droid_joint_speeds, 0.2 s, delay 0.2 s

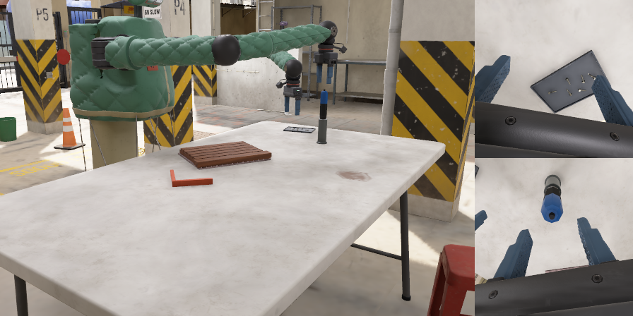R joints 92 1 -81 62 -93 99 7, 897 202 283, -1 -1 -100, 81 -59 0, 56. L joints 100 60 -110 113 90 -77 97, 709 341 114, 0 -1 -100, -72 70 -1, 100. Torso joints 614. Base. Camera 1388 -1718 470, -41 87 -27, 90 43 0

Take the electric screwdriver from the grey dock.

[0.00, 0.00, 0.00, 0.00, 0.00, 0.00, 0.00, 0.49, 0.00, 0.00, 0.00, 0.00, 0.00, 0.00, 0.00, 0.09, 0.000, 0.000, 0.000, 0.00]
